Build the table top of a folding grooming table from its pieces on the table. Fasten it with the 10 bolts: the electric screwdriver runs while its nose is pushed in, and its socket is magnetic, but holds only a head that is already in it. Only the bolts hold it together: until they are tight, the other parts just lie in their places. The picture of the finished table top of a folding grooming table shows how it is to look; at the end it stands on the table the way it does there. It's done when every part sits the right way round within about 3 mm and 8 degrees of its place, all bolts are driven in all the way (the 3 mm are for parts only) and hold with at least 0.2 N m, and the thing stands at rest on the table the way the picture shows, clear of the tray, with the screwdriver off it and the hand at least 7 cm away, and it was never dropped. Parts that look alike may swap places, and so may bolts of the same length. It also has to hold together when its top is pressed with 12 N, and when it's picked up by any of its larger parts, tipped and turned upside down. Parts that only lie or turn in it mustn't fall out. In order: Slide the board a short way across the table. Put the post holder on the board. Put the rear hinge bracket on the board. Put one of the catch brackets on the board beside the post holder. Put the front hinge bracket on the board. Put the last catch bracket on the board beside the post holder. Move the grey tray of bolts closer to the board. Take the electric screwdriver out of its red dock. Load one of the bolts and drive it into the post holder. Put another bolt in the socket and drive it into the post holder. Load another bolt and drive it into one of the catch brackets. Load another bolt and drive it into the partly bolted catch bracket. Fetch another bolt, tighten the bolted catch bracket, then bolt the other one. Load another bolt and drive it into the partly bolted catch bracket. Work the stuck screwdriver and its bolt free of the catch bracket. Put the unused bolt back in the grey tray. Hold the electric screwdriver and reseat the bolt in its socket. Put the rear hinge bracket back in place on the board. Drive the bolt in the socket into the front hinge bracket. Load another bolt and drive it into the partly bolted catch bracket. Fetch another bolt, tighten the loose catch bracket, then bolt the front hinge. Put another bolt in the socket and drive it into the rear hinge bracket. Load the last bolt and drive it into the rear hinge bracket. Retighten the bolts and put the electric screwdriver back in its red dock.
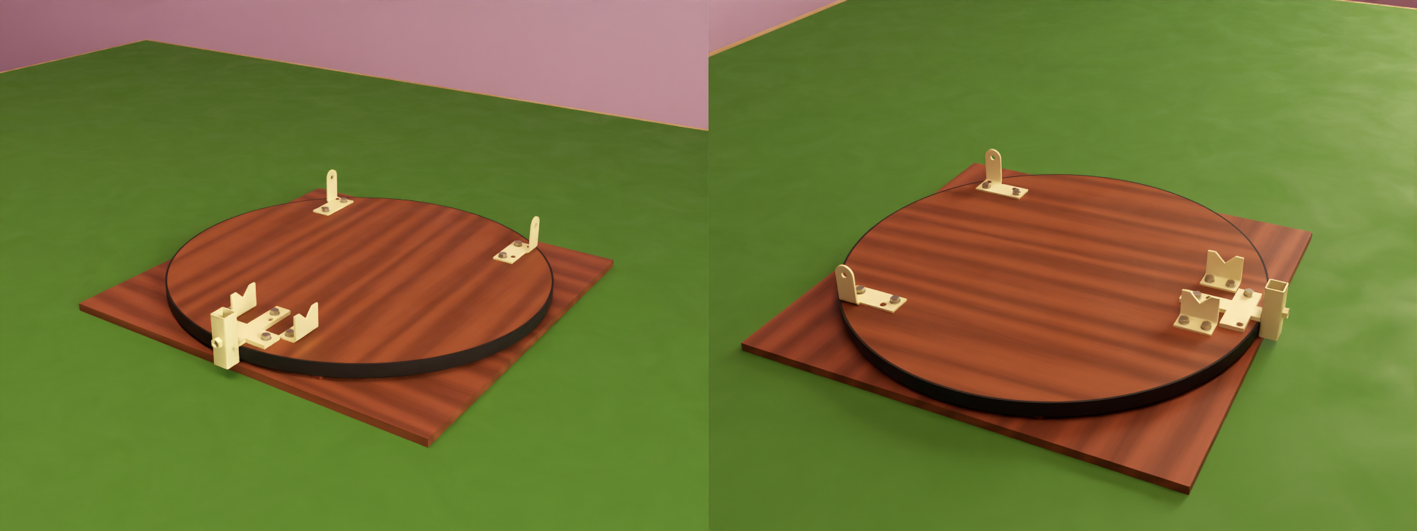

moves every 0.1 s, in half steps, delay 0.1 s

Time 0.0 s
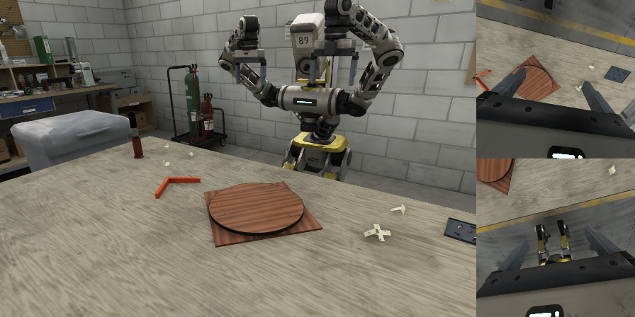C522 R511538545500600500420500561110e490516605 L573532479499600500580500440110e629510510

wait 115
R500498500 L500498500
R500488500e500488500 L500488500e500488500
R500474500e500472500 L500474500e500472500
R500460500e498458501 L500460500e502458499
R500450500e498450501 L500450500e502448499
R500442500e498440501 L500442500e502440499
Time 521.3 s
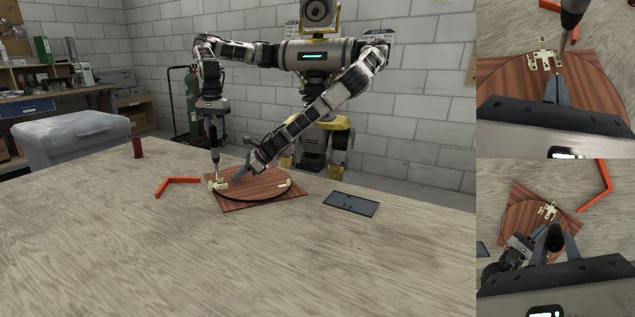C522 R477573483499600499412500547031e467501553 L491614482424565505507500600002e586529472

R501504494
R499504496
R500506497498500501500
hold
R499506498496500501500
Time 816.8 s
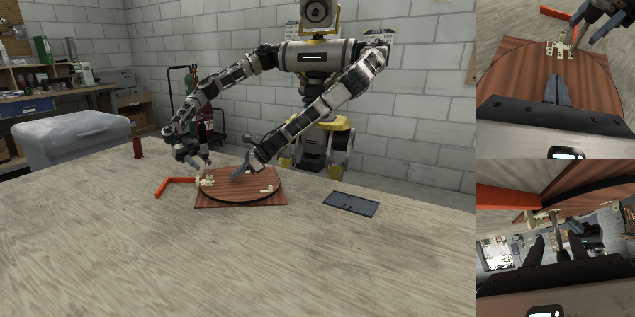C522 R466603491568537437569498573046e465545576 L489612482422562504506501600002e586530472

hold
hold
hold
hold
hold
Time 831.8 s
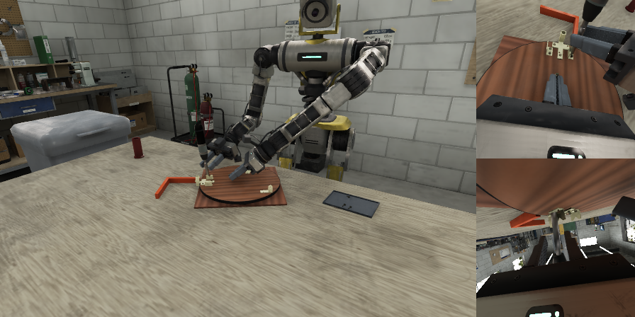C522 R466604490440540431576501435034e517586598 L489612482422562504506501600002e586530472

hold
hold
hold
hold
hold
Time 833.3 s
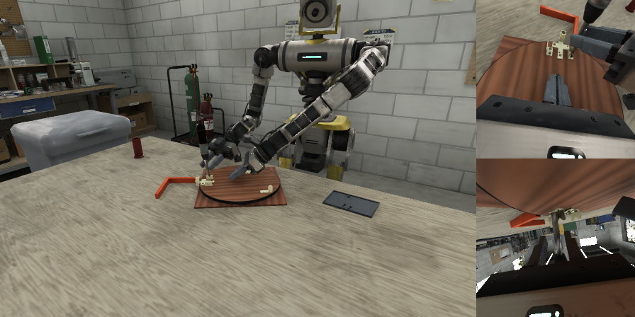C522 R466604490440540431576501435034e517586598 L489612482422562504506501600002e586530472

hold
hold
hold
hold
hold
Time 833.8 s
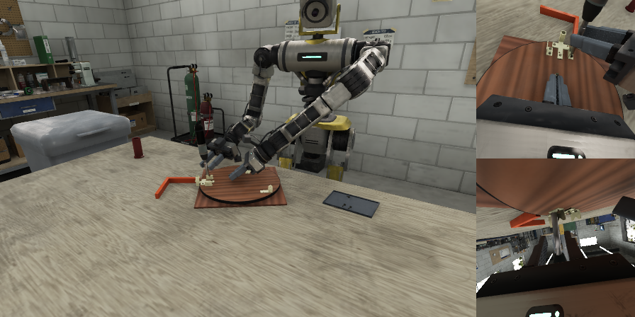C522 R466604490440540431576501435034e517586598 L489612482422562504506501600002e586530472

hold
hold
hold
hold
hold
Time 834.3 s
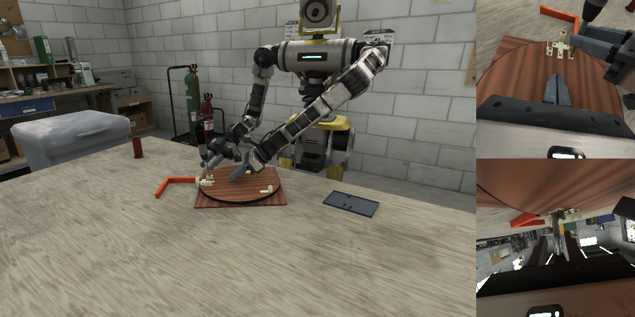C522 R466604490440540431576501435034e517586598 L489612482422562504506501600002e586530472

hold
hold
hold
hold
hold
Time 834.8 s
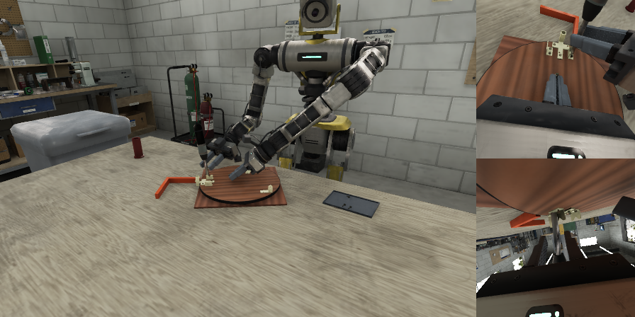C522 R466604490440540431576501435034e517586598 L489612482422562504506501600002e586530472

hold
hold
hold
hold
hold
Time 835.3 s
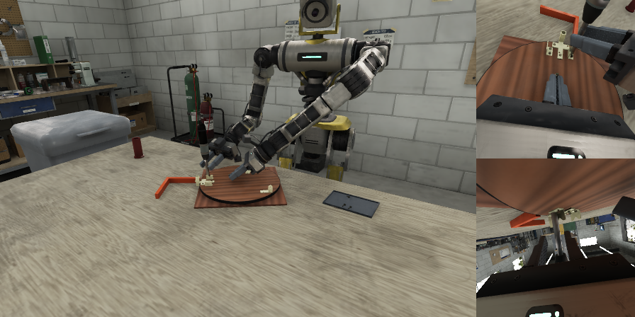C522 R466604490440540431576501435034e517586598 L489612482422562504506501600002e586530472

hold
hold
hold
hold
hold
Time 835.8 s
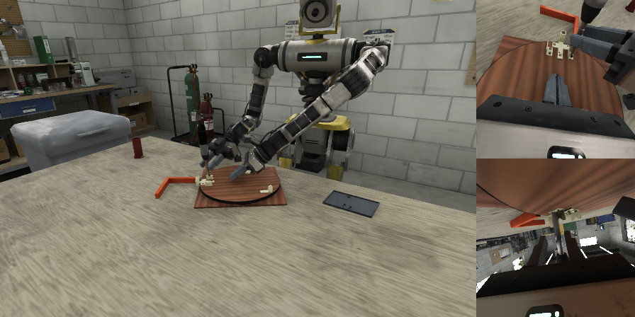C522 R466604490440540431576501435034e517586598 L489612482422562504506501600002e586530472

hold
hold
hold
hold
hold
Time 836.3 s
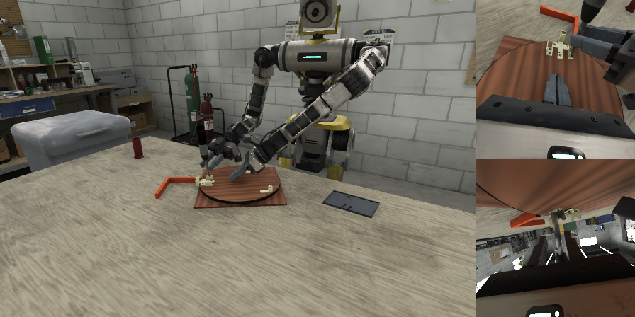C522 R466604490440540431576501435034e517586598 L489612482422562504506501600002e586530472

hold
hold
hold
hold
hold
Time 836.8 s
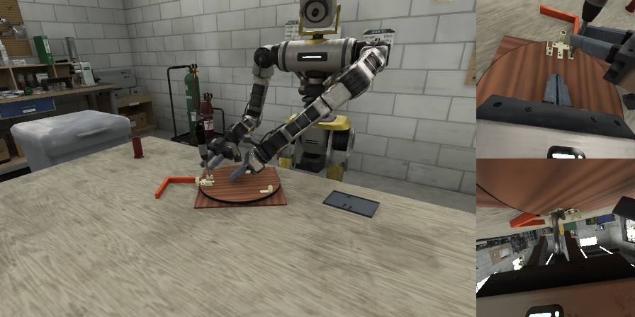C522 R466604490440540431576501435034e517586598 L489612482422562504506501600002e586530472

hold
hold
hold
hold
hold
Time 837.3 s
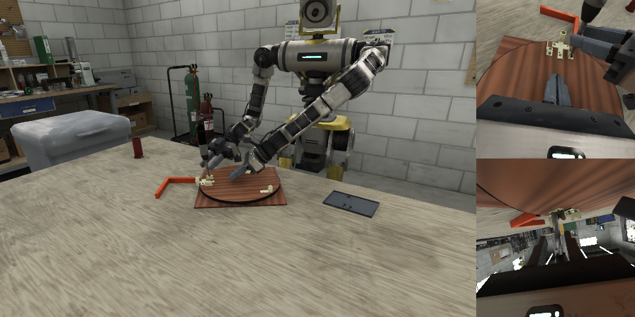C522 R466604490440540431576501435034e517586598 L489612482422562504506501600002e586530472

hold
hold
hold
hold
hold
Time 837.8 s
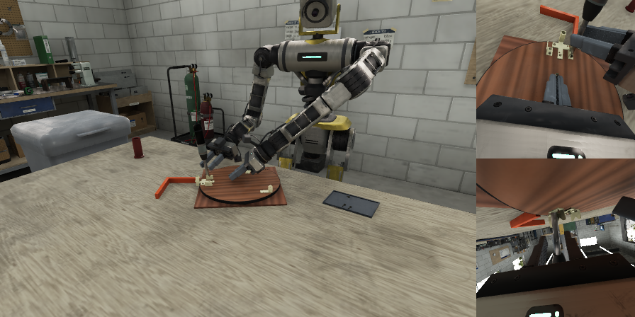C522 R466604490440540431576501435034e517586598 L489612482422562504506501600002e586530472

hold
hold
hold
hold
hold
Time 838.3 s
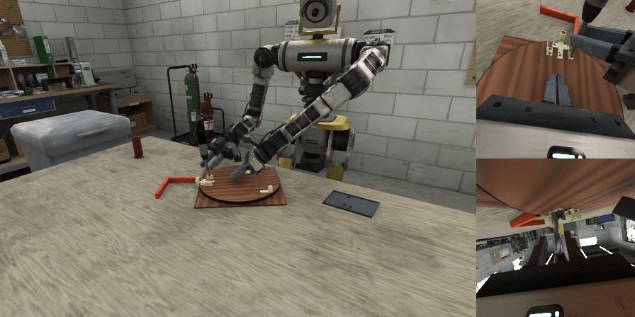C522 R466604490440540431576501435034e517586598 L489612482422562504506501600002e586530472

hold
hold
hold
hold
hold
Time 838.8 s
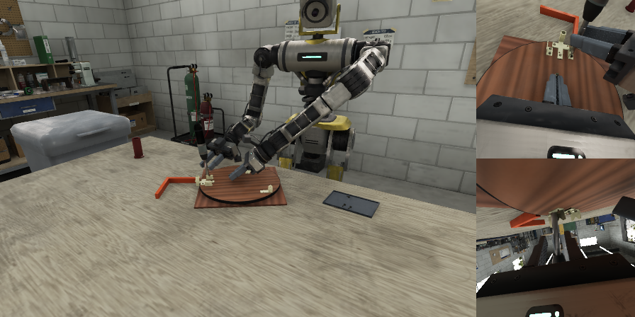C522 R466604490440540431576501435034e517586598 L489612482422562504506501600002e586530472

hold
hold
hold
hold
hold
